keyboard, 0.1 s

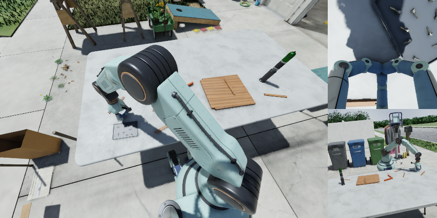R -264 637 283, 3 98 -18, -79 -9 -61, 0, tips 0 -9 132, 6 3 132, -8 4 133. Base. Head -14 62. Camera 650, 0 88 47, 100 0 0

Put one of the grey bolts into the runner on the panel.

> d1 r2 s4 i6 j1 x1
